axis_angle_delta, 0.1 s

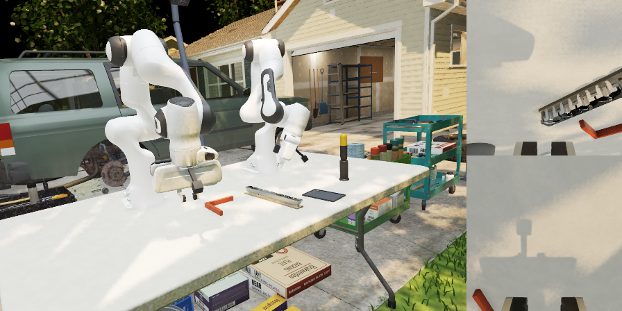R 570 -432 160, -13 4 -99, -26 -97 -1, 24. L 371 154 114, -19 -39 -90, 78 -62 11, 10. Camera 1389 -882 447, -78 60 -19, 62 78 -8

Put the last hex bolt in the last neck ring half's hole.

right position: 0.0 0.0 0.0
left position: 2.7 2.8 0.0; rotation: 0.76 -0.37 -0.54 13.0
